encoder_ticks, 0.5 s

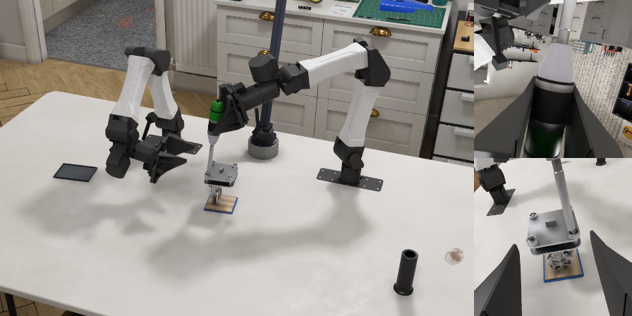R joints 0 20 114 71 14 64, 339 -123 165, -11 97 -22, 99 11 1, 75. L joints 50 -11 112 7 89 0, 344 -39 261, 60 -74 -30, 78 63 0, 36. Camera 1810 527 1150, -80 -27 -53, -33 94 2
2052,2277,3340,2854,2209,2782,75,2612,1924,3321,2122,3058,2046,36

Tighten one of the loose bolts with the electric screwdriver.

2052,2277,3340,2854,2209,2782,75,2612,1931,3313,2123,3058,2046,26
